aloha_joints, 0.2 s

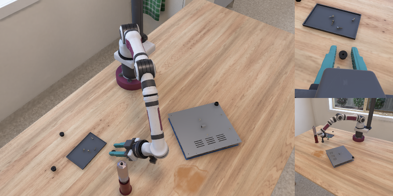R joints 38 73 57 -73 106 109, 229 -379 38, -76 -21 -61, -26 96 0, 29. Camera 638 -694 986, -39 50 -77, 78 62 1
[0.669, 1.282, 0.996, -1.280, 1.851, 1.895, 0.36]

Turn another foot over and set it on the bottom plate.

[0.670, 1.294, 0.990, -1.277, 1.844, 1.901, 0.36]
